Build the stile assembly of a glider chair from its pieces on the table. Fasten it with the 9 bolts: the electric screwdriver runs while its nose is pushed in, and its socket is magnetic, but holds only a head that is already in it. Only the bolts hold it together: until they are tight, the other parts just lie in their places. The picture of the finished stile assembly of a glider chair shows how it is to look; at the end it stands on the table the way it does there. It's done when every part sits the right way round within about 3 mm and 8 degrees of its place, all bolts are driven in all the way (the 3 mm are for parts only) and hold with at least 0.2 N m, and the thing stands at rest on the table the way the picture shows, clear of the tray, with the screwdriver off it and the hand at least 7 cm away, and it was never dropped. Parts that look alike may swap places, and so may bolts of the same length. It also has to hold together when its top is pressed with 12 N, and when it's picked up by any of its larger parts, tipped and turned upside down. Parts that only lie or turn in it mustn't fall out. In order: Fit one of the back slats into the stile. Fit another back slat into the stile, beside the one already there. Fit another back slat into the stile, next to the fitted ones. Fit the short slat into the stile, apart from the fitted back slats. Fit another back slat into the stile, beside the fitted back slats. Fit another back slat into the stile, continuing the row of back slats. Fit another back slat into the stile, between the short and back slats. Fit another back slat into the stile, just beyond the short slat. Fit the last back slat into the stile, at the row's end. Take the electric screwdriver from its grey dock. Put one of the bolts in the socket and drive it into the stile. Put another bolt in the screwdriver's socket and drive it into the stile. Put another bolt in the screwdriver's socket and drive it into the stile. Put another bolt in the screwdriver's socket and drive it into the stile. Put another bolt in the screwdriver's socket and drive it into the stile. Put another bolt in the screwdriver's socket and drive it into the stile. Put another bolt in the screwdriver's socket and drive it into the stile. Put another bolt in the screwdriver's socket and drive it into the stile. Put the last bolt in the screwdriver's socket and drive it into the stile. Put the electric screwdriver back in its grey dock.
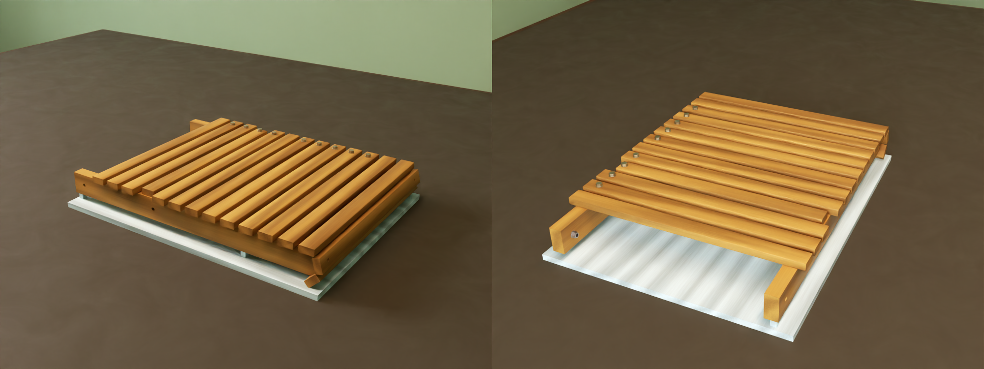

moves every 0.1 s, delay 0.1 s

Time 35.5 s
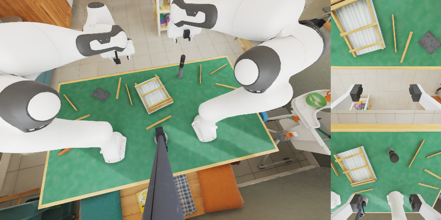C569 R528625418500600500598500520080e574556308 L428640394500600500402500480080e406556280 E488569

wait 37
E503498
E517487
E537472
E549464
E541470
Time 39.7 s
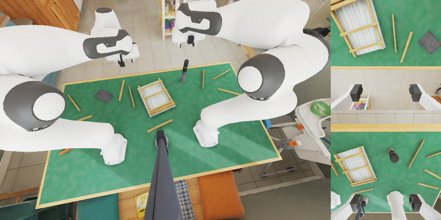C568 R534631419500600500599500517080e576562308 L433646399500600500401500483080e407563286 E492566

hold
hold
hold
hold
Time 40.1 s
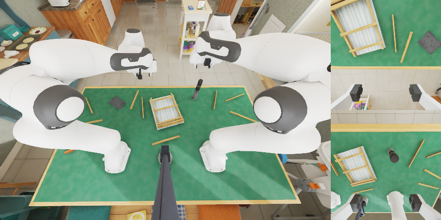C560 R564627410500600500600500500080e588558293 L461642406500600500400500499080e418559298 E500560

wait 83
L499501500
L497506499
L494513499499501500500
L490522499499503500500
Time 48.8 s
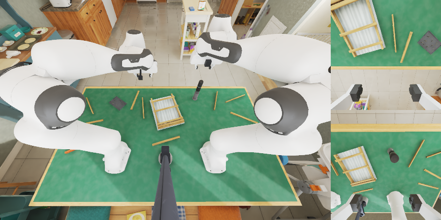C559 R565627409500600500600500500080e588558292 L461643406500600500400500500080e418559299 E500560

L486531499498504500500
L483539498498504500500
L481544498498504501500
L480545498498504501500
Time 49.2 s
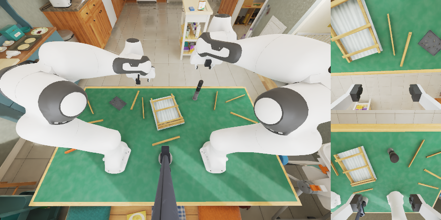C559 R565627409500600500600500500080e588558292 L457653406500600497400500504080e418559303 E500560

L481545498498504500500
L482544497499504500500
L483545497499504500500
L484545498499503500500
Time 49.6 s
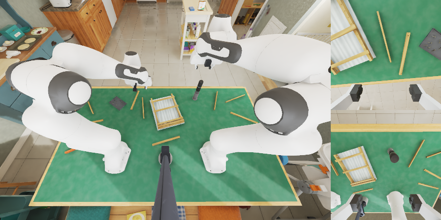C559 R565627409500600500600500500080e588558292 L449672405499600494401500511080e417561312 E500560

L484546498498503500500
L484546498499504500500
L485545498499503500500
L487540498499503501500
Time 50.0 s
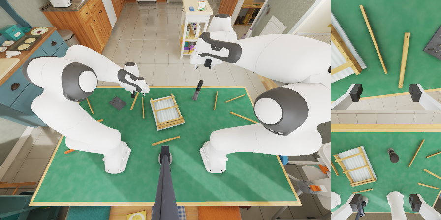C559 R565627409500600500600500500080e588558292 L441694404498600491401500517080e415565325 E500560

L489532499499502501500
L492523499500502500500
L496514499
L498506499
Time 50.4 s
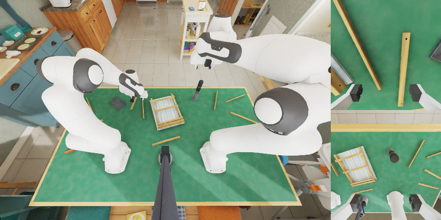C559 R565627409500600500600500500080e588558292 L437707403497599490402500520080e414571335 E500560

hold
L500500500
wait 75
L500500500500500500460
L497502503501500500460
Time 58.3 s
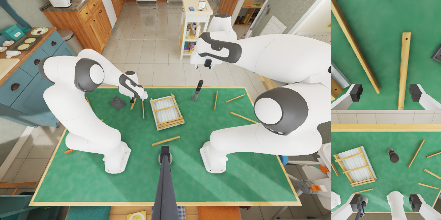C559 R565627409500600500600500500080e588558292 L436710403498599490402500521080e414571336 E500560

L493504507502500500460
L488507514504499499462
L484510520506499498500
L482513521506499498500
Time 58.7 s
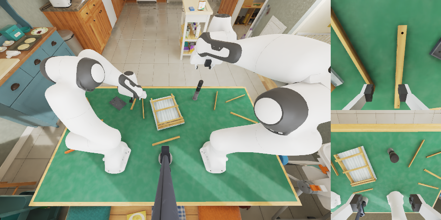C559 R565627409500600500600500500080e588558292 L432712407499600494402500520039e413572338 E500560

L484514519506499499500
L490515513
L494515507503500500500
L498514502
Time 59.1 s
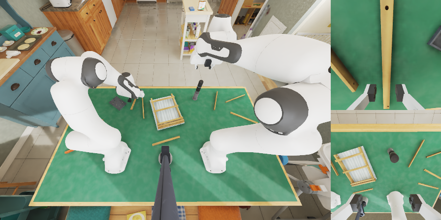C559 R565627409500600500600500500080e588558292 L426718414500600501402500519032e411577345 E500560

L500511501
L500506500
L500503500
L500501500
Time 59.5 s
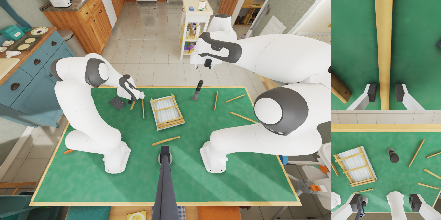C559 R565627409500600500600500500080e588558292 L426722414500600502402500519032e411580348 E500560

hold
hold
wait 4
L500500500500500500468
hold
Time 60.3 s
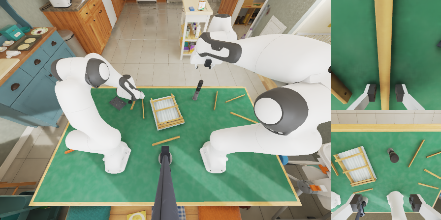C559 R565627409500600500600500500080e588558292 L426722414500600502402500519032e411581348 E500560

hold
hold
hold
L500496500
L500492500
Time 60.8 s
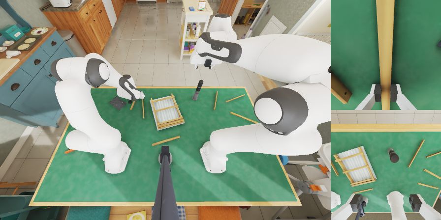C559 R565627409500600500600500500080e588558292 L426722414500600502402500519014e411581348 E500560

L501485501500500499500
L503479500499500498500
L508472501498502494500
L514469501497504490500
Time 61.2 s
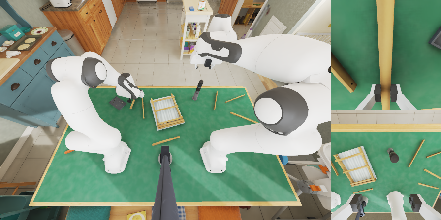C559 R565627409500600500600500500080e588558292 L427716414501600502402501519014e410577344 E500560

L521467502496505484500
L528467503496507479500
R496501500501499502500 L531467503496508476500
R491502501502498505460 L534467503496508474500
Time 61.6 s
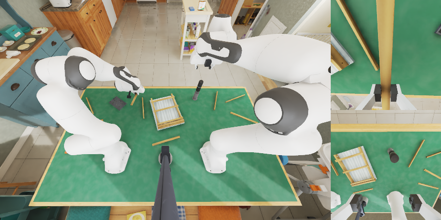C559 R565627409500600500600500500080e588558292 L435703415522597497406522526014e404572337 E500560

R484504501503497510460 L535467503496508473500
R477505501504495514460 L535468503497508473500
R469508502506494519466 L535470504498508472500
R464511503508493522500 L535471504498507472500e475512509
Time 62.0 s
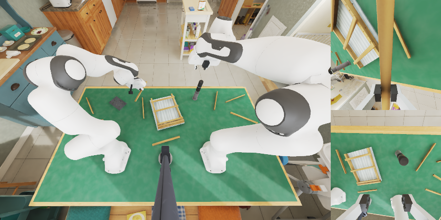C559 R559629409486599504599513505047e589558291 L450689416555583488424555535014e397572335 E500560

R462515502509493523500 L535473503499506472500
R461517502510493524500 L534474504500505472500
R461521502511493524500 L534476504500505471500
R461524502511494523500 L533477504500504471500
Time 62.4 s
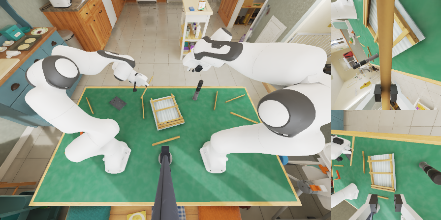C559 R543635411454588512588543519027e590558292 L464678418581556480455579541014e388577339 E500560

R462528501511495523500 L532479504501503471500
R463530501512495523500 L532480504501502472500
R463532503512496521500 L532483504501501472500
R462531504511497519500 L532484504502501471500
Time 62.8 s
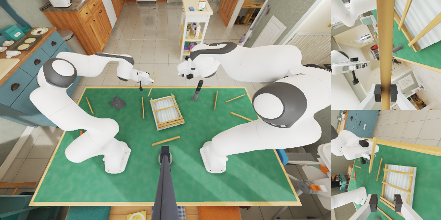C559 R528644411430569519571563533027e588558301 L476669419594525476487589544014e378590348 E500560

R464528504508498515500 L532486504501500471500
R469523504506499511500 L532487504501499472500
R477515504504499507500 L529489503501498475500
R484509504 L524492503500498478500
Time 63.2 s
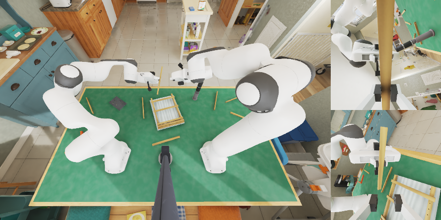C559 R512657413414545524551573546027e581562314 L492662421595482475528584546014e373609358 E500560

R491504502 L518494502500498484500
R497502501 L513497501500499489500
L506498501
L502500500499500498500
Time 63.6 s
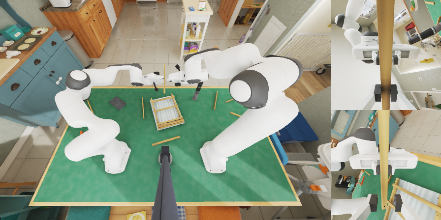C559 R507660414413542524549573548027e578563317 L500659422588459476547574548014e375623364 E500560

L500500501
hold
hold
hold
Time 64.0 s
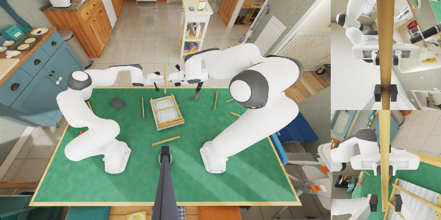C559 R507660414413543524549573547027e578563317 L500659422588458477548574547014e375625364 E500560

hold
R498501500
R495502501
R491503502500500501500
R487505503500501501500
R487505503
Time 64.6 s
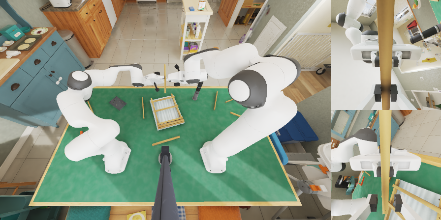C559 R506660415413542524549573548027e577564318 L500659422588458477548574548014e375625364 E500560

R491503502
R495502501
R496502501
R497501501
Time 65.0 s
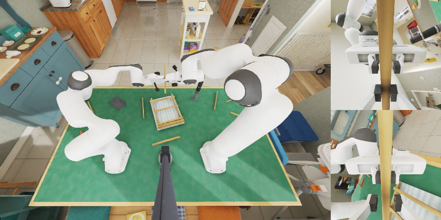C559 R501662416413542524548574547027e575565321 L500659422588458477548574548014e375625364 E500560

R499501501
R499500500
hold
hold
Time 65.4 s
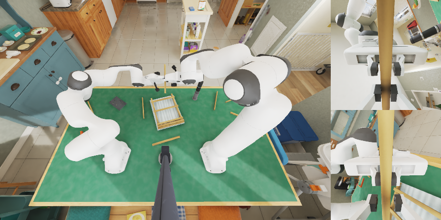C559 R500662416413542525548574547027e575565321 L500659422588458477548574548014e375625364 E500560

R500500500
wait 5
R499501501
hold
hold
R500500500500500501496
hold
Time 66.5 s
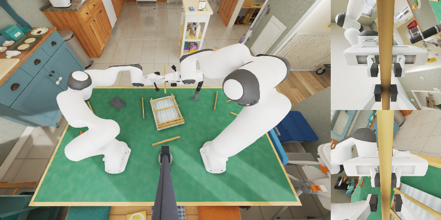C559 R500663416413542525548574547027e575565322 L500659422588458477548574548014e375625364 E500560

hold
R500500500500500500496
hold
R500500500500500500496
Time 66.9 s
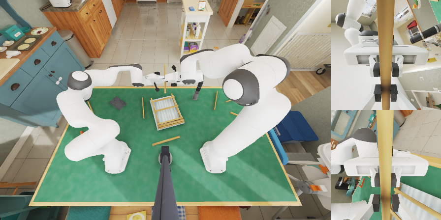C559 R500663416412541525548574547019e575565322 L500659422588458477548574548014e375625364 E500560

hold
R500500500500500500496
hold
hold
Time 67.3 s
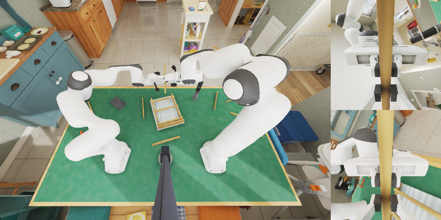C559 R500663416412541525548574547015e575565322 L500659422588458477548574547014e375625364 E500560

R500500500500500500506
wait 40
L500500500500500500516
hold
hold
hold
hold
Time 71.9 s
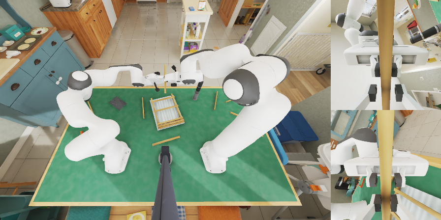C559 R500663416412541525548574547015e575565322 L500659422588458477548574547030e375625364 E500560

L498501501
L494503501
R501500499501500499500 L487506503
R501501497502499498500 L481509504500500501540
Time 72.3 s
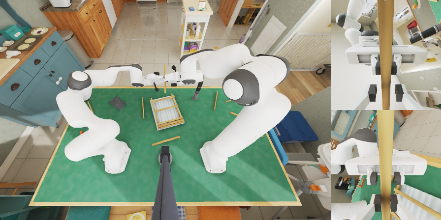C559 R500663416412541525548574547015e575565322 L499659422588458477548574548030e375625364 E500560

R501503492503497494500 L475511504502500503540
R502506487506496491500 L470512501503500506540
R503508481509493487500 L466511497505500512540
R505511476510491483500 L465509492507501517534
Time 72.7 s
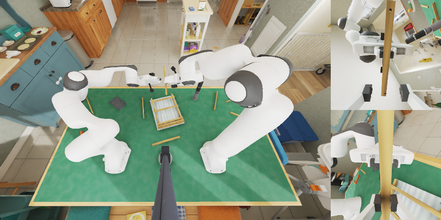C559 R501665412416548524552565555015e575564320 L487665423590464476543575550053e371623361 E500560

R506512473511489481500 L464507488510501521500
R506513471511488480500 L462508484510501524500
R505514470510487480500 L459508483511502525500
R506515471510486480500 L458508482511502526500
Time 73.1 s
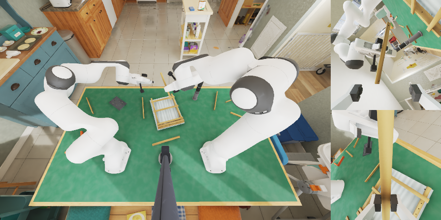C559 R504669402426564520557543570015e576562314 L473668419596492473523578558080e367604351 E500560

R506516471509484480500 L456508482511503526500
R506517471508484480500 L455509481511503525500
R506518471507484481500 L454510481511504525500
R506518471506483481500 L454510481511504525500
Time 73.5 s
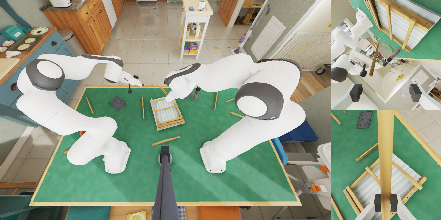C559 R506676390443581516547517586015e575561309 L454671411591531473496571570080e372583336 E500560

R506519471505482481500 L453510481510504524500
R505520470504481482500 L451511480510504524500
R506520470503481483500 L450511480509505523500
R507520470502480483500 L451510480509505522500
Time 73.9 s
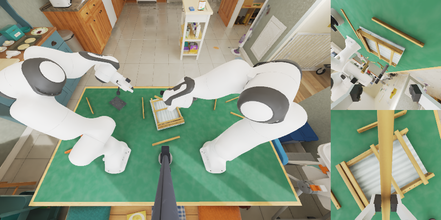C559 R509684377464593510525499597015e575561306 L434676403573564477478555581080e387568322 E500560

R507521471500480483500 L451511480508505520500
R507522471499480484500 L452513481507505520500
R506522474498481485500 L450514481507504519500
R505523477498483487500 L450513481507505518500
